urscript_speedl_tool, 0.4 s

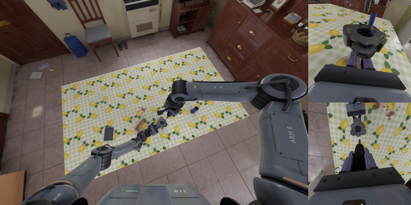R 108 675 190, 0 100 -1, -63 0 78, 31. L 66 933 156, 79 28 55, 57 0 -82, 15. Base. Head 0 69. Camera 984, 0 93 36, 100 0 0

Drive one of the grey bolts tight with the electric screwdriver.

speedl(in_tool([0.036, -0.001, 0.016, 0.00, 0.00, 0.00]), a=5) # right
rq_move(254) # right
speedl(in_tool([0.000, 0.000, 0.000, 0.00, 0.00, 0.00]), a=5) # left
rq_move(254) # left
set_base([0.000, 0.000, 0.000])
set_head([0.00, 0.00])
